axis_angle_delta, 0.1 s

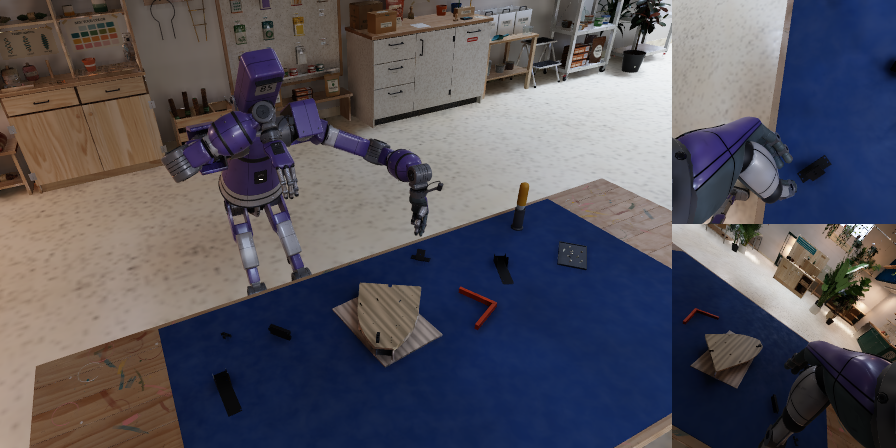R 496 -34 414, 0 0 -100, 100 0 0, 96, tips 15 -12 123, 21 106 124, 4 106 125, -13 107 122. L 510 446 91, 44 -49 -76, 50 -57 65, 24, tips 14 -27 124, 24 -66 126, 7 -66 125, -10 -40 66. Base. Camera 1746 -422 1104, -77 33 -54, 43 90 -5

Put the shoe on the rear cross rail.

right position: 0.0 0.1 0.0
left position: 0.0 0.0 0.0; gripper: 2.4; thumb: 0.0 0.0 0.0; index: 0.0 0.0 0.0; middle: 0.0 0.0 0.0; ring: 0.0 0.0 0.0
base: -0.1 -1.1 0.0
